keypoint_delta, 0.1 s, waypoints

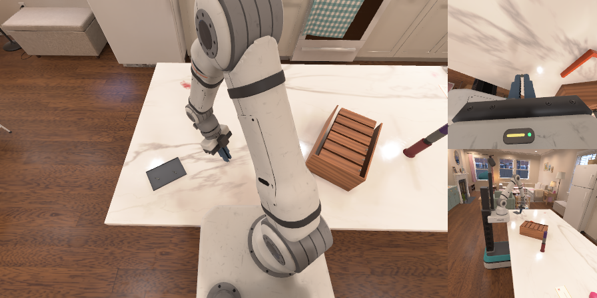R 12 653 372, 40 87 -28, 60 -2 80, 6. Base. Head 0 58. Camera 759, 0 85 53, 100 0 0

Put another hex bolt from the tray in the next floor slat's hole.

R561485501486509514481509504 B500500500
